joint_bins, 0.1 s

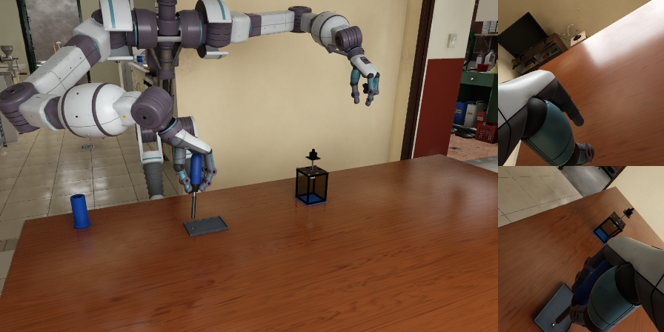R joints 73 39 -62 98 86 -70 -58, 662 -67 127, 14 -3 -99, -22 97 -6, 17, tips 21 38 153, 33 75 154, 8 74 155. L joints 90 111 -81 118 75 -44 27, 477 648 294, 0 0 -100, -98 -18 0, 19, tips 21 -31 153, 23 -85 155, 8 -54 93. Torso joints 503. Base. Camera 1620 -302 522, -87 36 -33, 39 92 0

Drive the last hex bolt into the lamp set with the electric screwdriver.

130 126 120 138 111 124 130 4 128 128 128 128 128 128 128 128 128 128 128 128 128 128 128 128 39 128 128 128 128 128 128 128 128 128 128 128 128 128
